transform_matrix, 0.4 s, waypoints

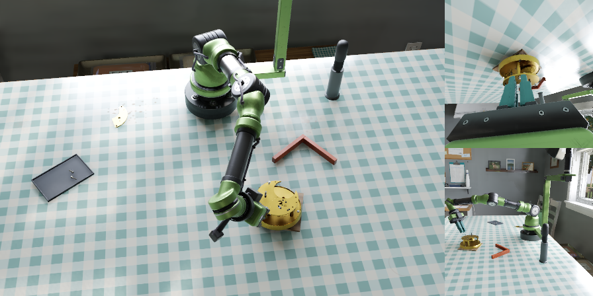R 493 72 853, -42 44 -79, -72 -69 -1, 11. Camera 1229 -98 1974, -64 7 -76, 11 99 0
matrix: 0.553 -0.720 -0.420 0.493 -0.568 -0.694 0.443 0.072 -0.610 -0.007 -0.792 0.853; gripper: 0.011

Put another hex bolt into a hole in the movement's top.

matrix: 0.552 -0.721 -0.419 0.494 -0.568 -0.693 0.443 0.072 -0.610 -0.006 -0.793 0.854; gripper: 0.013
